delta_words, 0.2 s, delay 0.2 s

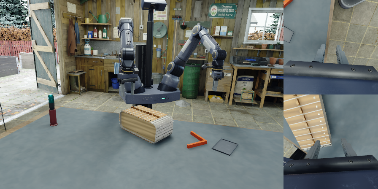R -72 315 1109, 0 100 0, -78 0 -63, 58. L 499 316 1295, 0 100 1, 17 -1 98, 30. Base. Camera 567, 1 28 96, 100 -3 0

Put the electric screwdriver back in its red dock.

done
